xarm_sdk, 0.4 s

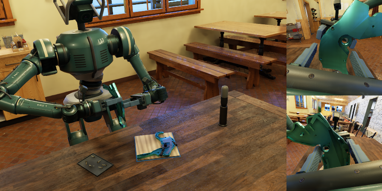R 413 -7 287, 0 100 0, 94 0 34, 64. L 420 13 259, 1 -100 2, -96 -2 -29, 78. Base. Camera 1382 -381 740, -81 43 -39, 49 87 -7
right.set_servo_cartesian([413.1, -6.7, 287.0, 89.3, -69.9, -179.2])
right.set_gripper_position(493)
left.set_servo_cartesian([420.0, 12.8, 259.3, -85.9, -73.1, 176.7])
left.set_gripper_position(603)
base.move(0.0, 0.0, 0.0)

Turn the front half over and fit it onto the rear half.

right.set_servo_cartesian([413.0, -6.6, 287.4, 89.0, -70.0, -178.9])
right.set_gripper_position(416)
left.set_servo_cartesian([421.0, 10.0, 259.1, -86.2, -73.2, 177.0])
left.set_gripper_position(294)
base.move(0.1, 0.1, 0.0)
